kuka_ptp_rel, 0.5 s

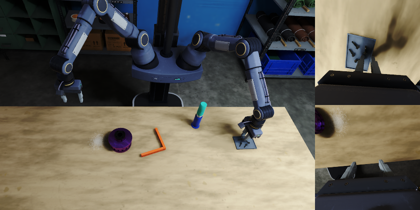R joints 34 28 -1 80 -18 62 -28, 435 -517 152, 0 0 -100, 0 -100 0, 68. L joints 13 56 -16 63 -8 54 -98, 576 398 21, -1 1 -100, -99 -15 1, 18. Torso joints 480. Base. Camera 1146 -197 987, -63 10 -77, 5 100 8

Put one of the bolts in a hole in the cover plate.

L: PTP_REL {A1 0.12, A2 0.91, A3 0.17, A4 -2.09, A5 0.08, A6 1.19, A7 0.00}
